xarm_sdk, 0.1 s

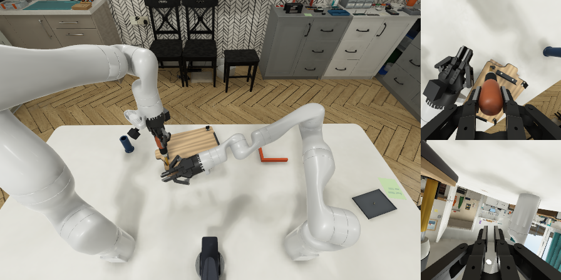R 286 165 904, -30 93 -23, -89 -36 -29, 11. L 377 185 1024, -1 1 -100, 69 72 0, 34. Camera -84 -1 1581, 63 -1 -77, -1 -100 0
right.set_servo_cartesian([286.0, 165.4, 904.2, -128.5, 68.1, -18.7])
right.set_gripper_position(109)
left.set_servo_cartesian([376.9, 184.7, 1023.9, 179.9, -0.5, 136.3])
left.set_gripper_position(342)

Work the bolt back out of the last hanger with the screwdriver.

left.set_servo_cartesian([377.0, 184.5, 1024.9, 180.0, -0.2, 136.3])
left.set_gripper_position(0)
